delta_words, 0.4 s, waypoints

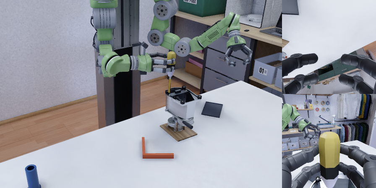R 134 484 1270, 97 7 25, 25 0 -97, 25, tips 18 -20 145, 18 21 146, -18 21 146, -18 -21 145. L 503 566 1464, 8 71 -70, 96 -24 -13, 34, tips 18 25 131, 18 -25 131, -18 -25 131, -18 25 131. Base. Camera 1597, 1 45 89, 100 -1 0

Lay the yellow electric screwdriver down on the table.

R left 1 up 11 away 1 tipaway 0 close 15t500530485i500454470m500453469r500543474 L right 0t500499500i500500500m500500500r500500500 B500500500
